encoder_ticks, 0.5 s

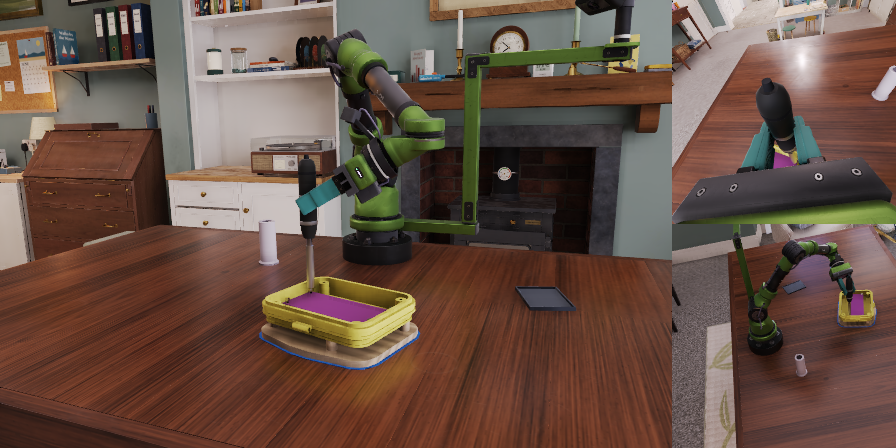R joints 3 35 42 99 -115 124 -86, 419 20 202, 17 -85 -50, -98 -19 0, 30. Camera 1210 401 343, -90 -38 -20, -38 92 -2
2086,2442,2529,3176,745,3463,1074,30

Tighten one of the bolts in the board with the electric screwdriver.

2084,2448,2527,3177,744,3461,1081,0
